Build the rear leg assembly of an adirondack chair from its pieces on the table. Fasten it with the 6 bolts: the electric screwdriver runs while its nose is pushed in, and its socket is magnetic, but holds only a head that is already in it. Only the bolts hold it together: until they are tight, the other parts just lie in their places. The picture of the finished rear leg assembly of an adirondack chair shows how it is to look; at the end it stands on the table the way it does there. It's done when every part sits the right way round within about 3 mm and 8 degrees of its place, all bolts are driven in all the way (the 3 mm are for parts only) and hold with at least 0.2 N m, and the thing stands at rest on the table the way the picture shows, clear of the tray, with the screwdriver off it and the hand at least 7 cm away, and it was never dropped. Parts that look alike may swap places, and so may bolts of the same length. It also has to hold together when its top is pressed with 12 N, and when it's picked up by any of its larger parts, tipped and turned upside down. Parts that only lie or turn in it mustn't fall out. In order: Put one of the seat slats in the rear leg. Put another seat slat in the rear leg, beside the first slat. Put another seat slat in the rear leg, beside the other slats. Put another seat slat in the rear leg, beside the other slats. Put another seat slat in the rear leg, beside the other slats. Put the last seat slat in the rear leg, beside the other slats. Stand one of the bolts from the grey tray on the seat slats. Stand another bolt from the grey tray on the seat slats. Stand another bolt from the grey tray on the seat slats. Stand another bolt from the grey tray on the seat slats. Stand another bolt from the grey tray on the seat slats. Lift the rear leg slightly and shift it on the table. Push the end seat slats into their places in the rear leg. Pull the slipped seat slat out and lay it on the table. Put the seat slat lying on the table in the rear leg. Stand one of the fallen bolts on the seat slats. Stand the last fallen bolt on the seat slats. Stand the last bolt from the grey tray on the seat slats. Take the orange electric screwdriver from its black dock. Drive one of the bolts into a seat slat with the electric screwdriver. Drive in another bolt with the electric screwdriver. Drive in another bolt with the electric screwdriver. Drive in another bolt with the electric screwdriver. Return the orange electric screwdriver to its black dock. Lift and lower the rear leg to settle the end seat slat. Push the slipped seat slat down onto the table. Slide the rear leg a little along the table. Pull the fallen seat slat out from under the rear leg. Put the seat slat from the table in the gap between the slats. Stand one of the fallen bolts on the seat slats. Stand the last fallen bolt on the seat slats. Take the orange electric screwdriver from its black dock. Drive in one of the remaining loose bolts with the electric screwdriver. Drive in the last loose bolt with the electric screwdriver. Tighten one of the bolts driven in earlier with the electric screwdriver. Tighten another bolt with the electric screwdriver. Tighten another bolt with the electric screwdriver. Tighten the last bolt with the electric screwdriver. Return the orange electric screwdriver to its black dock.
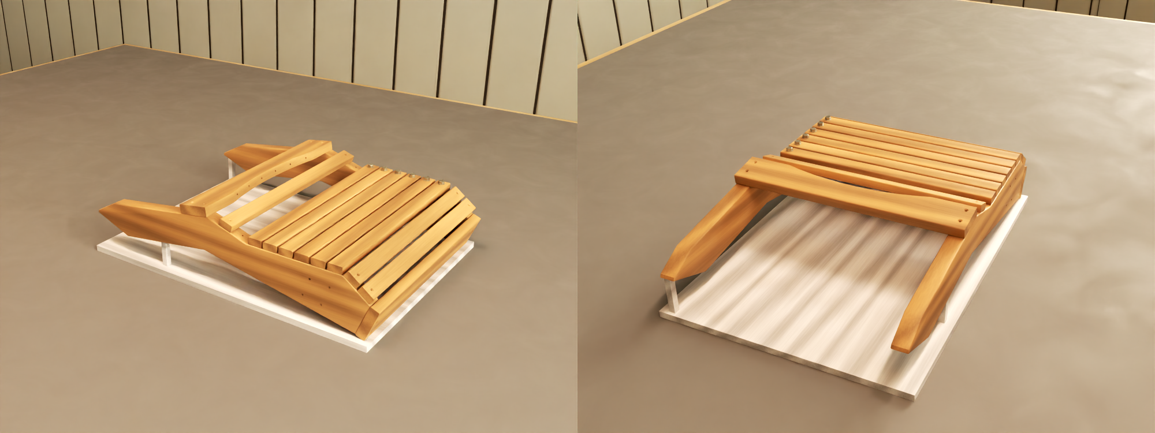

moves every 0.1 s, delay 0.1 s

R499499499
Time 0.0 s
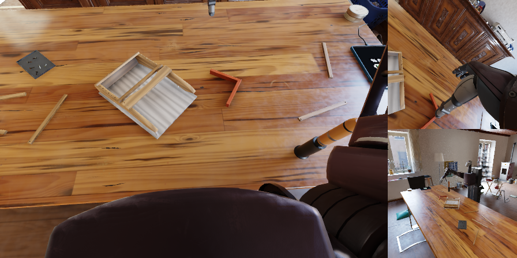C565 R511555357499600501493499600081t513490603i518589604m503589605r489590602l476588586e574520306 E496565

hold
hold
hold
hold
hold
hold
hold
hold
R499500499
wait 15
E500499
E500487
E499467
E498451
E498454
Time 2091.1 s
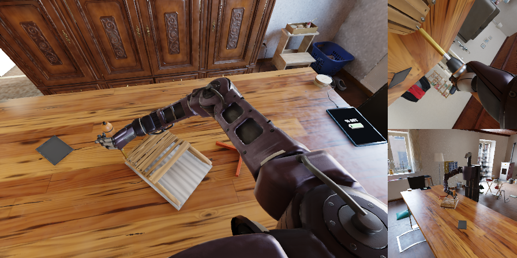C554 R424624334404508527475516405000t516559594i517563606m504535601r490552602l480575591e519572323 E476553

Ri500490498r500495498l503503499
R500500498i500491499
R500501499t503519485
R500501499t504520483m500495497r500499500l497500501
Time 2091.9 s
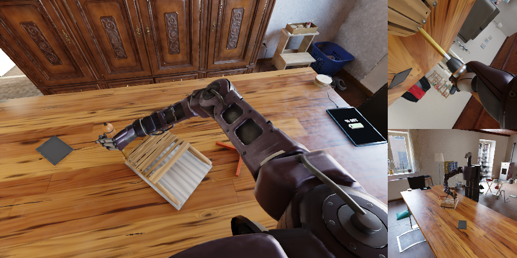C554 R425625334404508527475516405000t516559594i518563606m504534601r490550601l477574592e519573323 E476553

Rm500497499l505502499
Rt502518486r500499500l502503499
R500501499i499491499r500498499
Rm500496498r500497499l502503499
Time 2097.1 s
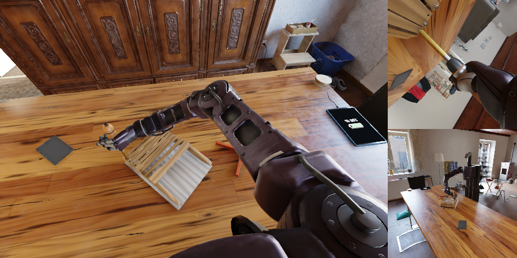C554 R425626334404509527475516404000t516559594i518563606m504535602r490552601l480578590e518573323 E476553

Rl502502499
Rr500499500
Rr499503501l502502499
Rt503519485l502502499
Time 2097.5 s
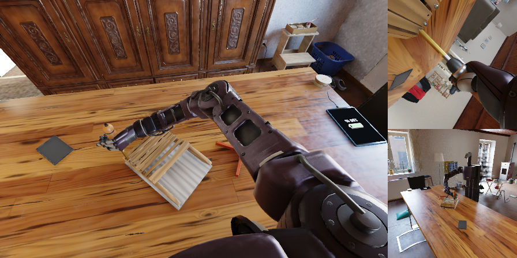C554 R425626334404509527475516404000t515559595i518563606m504535602r490549601l480579590e518573323 E476553

Ri499491499l502502499
Rm500497499r500499500l502502499
R500502499t504520483m500495497r500498499l497498501
Ri500490498l497498501
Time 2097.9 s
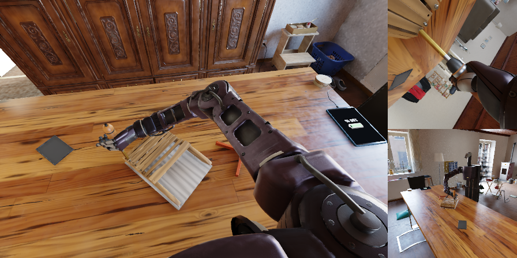C554 R425626334404509527475516405000t516559595i517563606m504535602r490552602l479581589e518573323 E476553

Rl498499501
Rt503518485m500497498l505496501
Rl506496501
Ri500491499l505501499
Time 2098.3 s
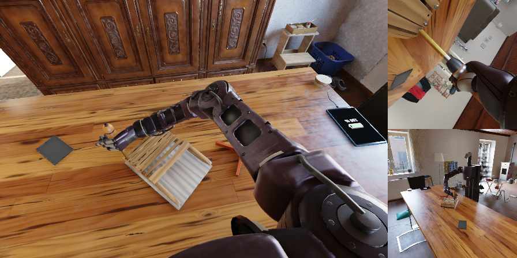C554 R425626334404509527475516405000t516559594i518563605m504534601r490550601l479577591e518573323 E476553

Ri500490499l503502499
hold
Rm500497499l502502499
Rr500499500
Rt502517486l502502499
Rl502502499
Rr500501500l502502499
Rl502502499
Ri499491499l502502499
Rr500498500l502502499
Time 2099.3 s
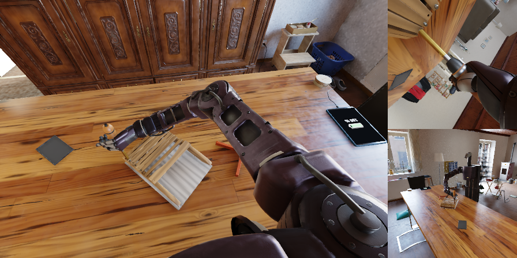C554 R425626334404509527475516405000t516559594i517563606m504535602r490551601l480581589e518573323 E476553

hold
Rl502502499
Rt504519484i500489498m500494496r499502501l497498501
Rr499505501
Rl498499501
Rt503518486i500490499m500497499r500502500l505495502
